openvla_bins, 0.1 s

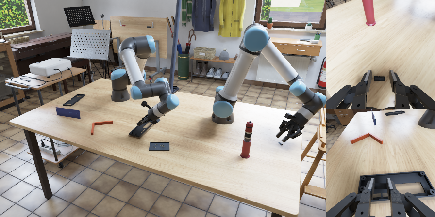R -131 83 1534, -66 44 61, 50 -35 79, 27. L 666 156 1407, -64 74 17, -25 -42 87, 40. Camera 819, -2 -90 -44

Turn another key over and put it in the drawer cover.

131 131 128 128 125 127 71 128 128 128 128 128 128 121
